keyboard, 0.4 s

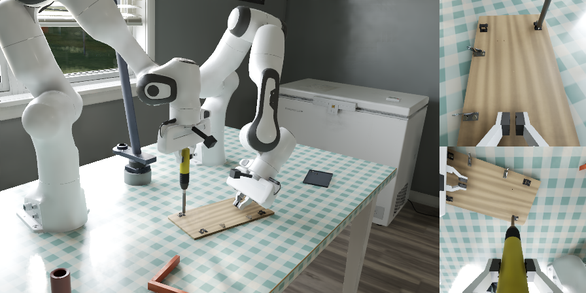R -80 435 1205, 2 100 0, -59 1 -81, 29. L 95 607 1257, -55 74 -38, -56 0 83, 7. Camera 635, 2 31 95, 100 -5 0

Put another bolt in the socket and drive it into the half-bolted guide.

R> f3 x29 L> z10
